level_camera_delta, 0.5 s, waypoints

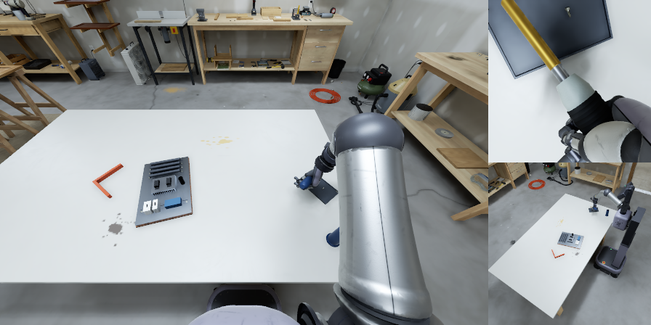R 215 559 389, -74 59 33, 34 74 -58, 0, tips 14 55 98, 18 60 105, 4 32 102, -11 49 102. Base. Head 0 50. Camera 1409, 0 76 65, 100 0 0

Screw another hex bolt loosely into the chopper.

R498546496508484492500t502512493i499493499m501495497r500501500 B500500500
